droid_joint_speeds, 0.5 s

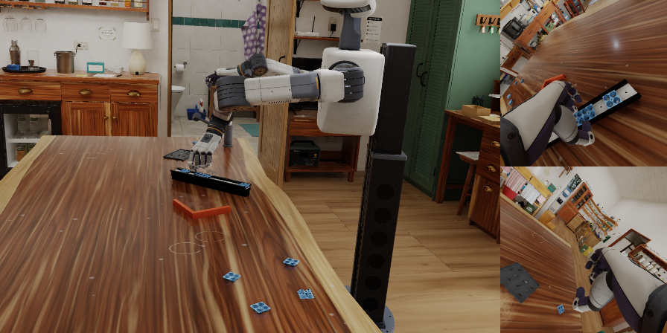R joints 21 74 -14 125 33 -59 44, 561 -380 270, 46 -14 -88, 89 3 46, 26, tips 16 19 106, 17 76 107, 6 44 74, -10 40 66, -21 39 60. L joints 84 13 -110 92 62 -100 149, 534 79 50, 3 -1 -100, -41 -91 0, 26, tips 16 -18 106, 16 -75 108, 6 -44 74, -10 -40 66, -21 -39 60. Torso joints 663. Base. Camera 229 1787 574, 7 -96 -28, -99 -9 5

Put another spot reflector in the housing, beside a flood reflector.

[0.00, 0.00, 0.00, 0.00, 0.00, 0.00, 0.00, 0.72, 0.000, 0.000, 0.000, 0.000, 0.000, 0.000, 0.000, 0.000, 0.000, 0.000, 0.000, 0.000, 0.000, 0.000, 0.000, 0.02, 0.01, 0.02, 0.02, 0.02, -0.03, -0.01, 0.72, 0.000, 0.000, 0.000, 0.000, 0.000, 0.000, 0.000, 0.000, 0.000, 0.000, 0.000, 0.000, 0.000, 0.000, 0.000, 0.000, 0.000, 0.000, 0.000]
